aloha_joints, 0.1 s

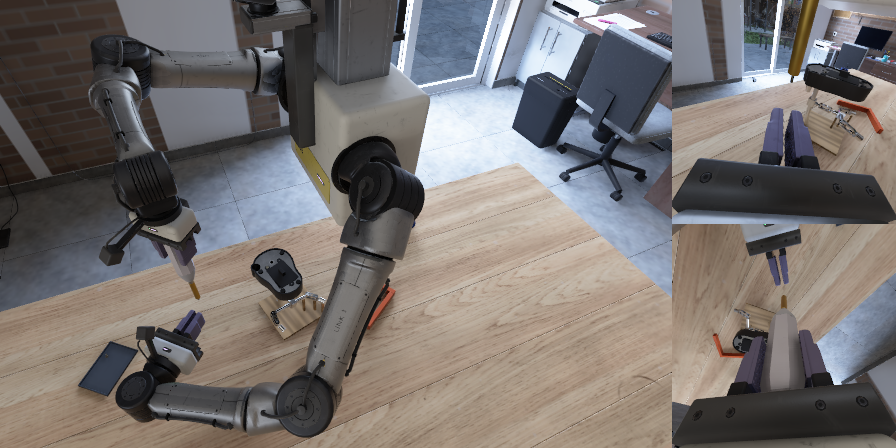R joints 105 0 -94 96 105 -85 51, 401 123 1118, 0 -1 -100, 70 -72 0, 34. L joints 39 33 -56 76 139 -102 81, 421 143 911, -70 -71 0, -71 70 0, 7. Torso joints 362. Base. Camera 337 664 1701, -29 -61 -73, -91 41 2
[0.689, 0.581, -0.969, 1.323, 2.426, -1.779, 1.418, 0.07, 1.836, -0.005, -1.644, 1.679, 1.833, -1.479, 0.889, 0.36, 0.362, 0.000, 0.000, 0.000]

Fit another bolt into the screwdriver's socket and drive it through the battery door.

[0.689, 0.580, -0.969, 1.322, 2.426, -1.780, 1.417, 0.09, 1.837, -0.006, -1.643, 1.678, 1.834, -1.481, 0.888, 0.00, 0.362, 0.000, 0.000, 0.000]
